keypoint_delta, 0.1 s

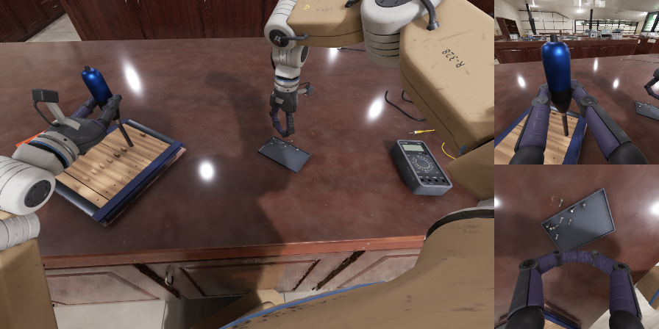R 101 450 495, 1 100 -8, 40 -8 -91, 0, tips 0 -6 128, 0 4 129. L -276 271 400, 18 9 98, 98 -4 -18, 23, tips 0 -5 151, 0 -45 156. Base. Head -28 50. Camera 536, 0 77 64, 100 0 0

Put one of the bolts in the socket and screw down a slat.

R521520519487500525515500495t500487502i500514502 L501499500485501502514500497t501446453i499572482
